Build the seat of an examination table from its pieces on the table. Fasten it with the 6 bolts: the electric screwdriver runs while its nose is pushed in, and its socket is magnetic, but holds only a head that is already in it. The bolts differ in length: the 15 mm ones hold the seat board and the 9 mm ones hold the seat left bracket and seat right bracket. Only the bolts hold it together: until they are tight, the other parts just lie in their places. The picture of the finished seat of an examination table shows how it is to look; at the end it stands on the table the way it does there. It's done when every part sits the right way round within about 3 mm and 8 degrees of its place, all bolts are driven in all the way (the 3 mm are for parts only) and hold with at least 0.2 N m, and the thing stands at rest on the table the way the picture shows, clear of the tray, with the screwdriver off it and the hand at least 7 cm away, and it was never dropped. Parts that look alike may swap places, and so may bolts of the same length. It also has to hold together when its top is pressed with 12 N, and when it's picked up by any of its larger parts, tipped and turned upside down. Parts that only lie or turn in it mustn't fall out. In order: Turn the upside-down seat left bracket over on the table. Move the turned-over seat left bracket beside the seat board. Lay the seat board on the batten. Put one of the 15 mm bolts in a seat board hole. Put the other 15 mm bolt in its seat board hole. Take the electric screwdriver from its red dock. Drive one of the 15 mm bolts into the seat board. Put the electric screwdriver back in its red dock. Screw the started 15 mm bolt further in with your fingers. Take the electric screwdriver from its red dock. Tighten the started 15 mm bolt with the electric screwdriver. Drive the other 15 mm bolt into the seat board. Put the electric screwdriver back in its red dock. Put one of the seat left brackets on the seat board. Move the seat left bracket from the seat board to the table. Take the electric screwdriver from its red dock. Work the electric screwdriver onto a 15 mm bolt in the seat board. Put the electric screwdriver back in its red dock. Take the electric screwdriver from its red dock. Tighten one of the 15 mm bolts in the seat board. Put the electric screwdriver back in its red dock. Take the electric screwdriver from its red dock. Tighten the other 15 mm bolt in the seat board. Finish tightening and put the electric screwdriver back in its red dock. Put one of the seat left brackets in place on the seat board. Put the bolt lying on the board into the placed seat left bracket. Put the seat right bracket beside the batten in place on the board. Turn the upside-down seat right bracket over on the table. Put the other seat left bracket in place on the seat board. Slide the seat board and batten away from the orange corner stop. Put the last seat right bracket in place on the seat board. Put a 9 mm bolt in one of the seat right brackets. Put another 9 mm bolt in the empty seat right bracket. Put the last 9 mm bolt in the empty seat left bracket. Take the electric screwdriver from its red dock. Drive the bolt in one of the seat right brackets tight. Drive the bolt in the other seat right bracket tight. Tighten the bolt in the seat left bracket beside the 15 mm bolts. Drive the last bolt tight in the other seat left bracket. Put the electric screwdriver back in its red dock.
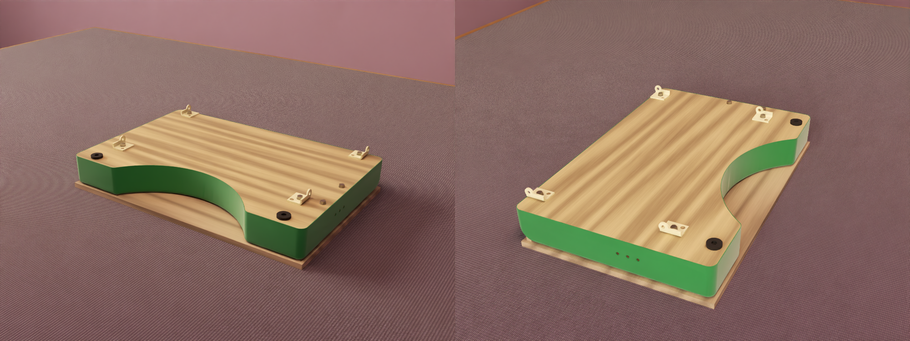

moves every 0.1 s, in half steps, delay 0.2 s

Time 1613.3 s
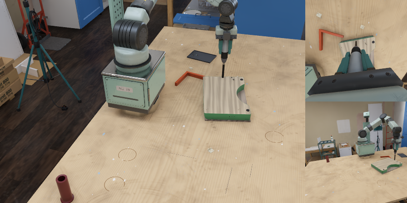C536 R576702624501600500600499491032e507606648

hold
hold
hold
hold
hold
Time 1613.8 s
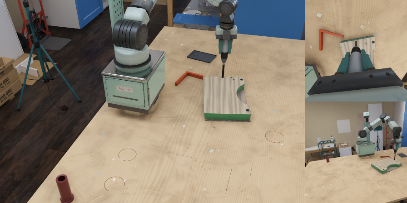C536 R576702624501600500600499491032e507606648

hold
hold
R500504500
R500502500
hold
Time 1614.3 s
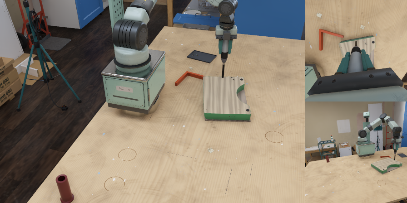C536 R576702624501600500600499491032e507606648

hold
hold
hold
R498504501
R498502501
